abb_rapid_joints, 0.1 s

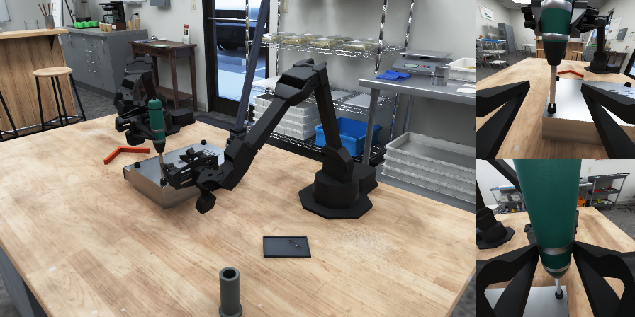R joints 48 41 53 65 43 107, 429 122 227, 3 94 -34, 100 -3 -1, 37. L joints 15 20 115 99 75 44, 423 170 158, 3 -100 -8, -100 -3 0, 66. Camera 943 953 587, -64 -65 -41, -71 71 -2
T_ROB_R: MoveAbsJ [47.7,40.9,53.0,64.9,42.6,106.9], vmax, fine, tool0;
T_ROB_R: g_MoveTo 37.0;
T_ROB_L: MoveAbsJ [15.1,20.3,115.5,99.4,75.1,43.8], vmax, fine, tool0;
T_ROB_L: g_MoveTo 66.0;

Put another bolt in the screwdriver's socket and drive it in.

T_ROB_R: MoveAbsJ [47.7,40.9,53.2,65.1,42.6,106.6], vmax, fine, tool0;
T_ROB_R: g_MoveTo 27.0;
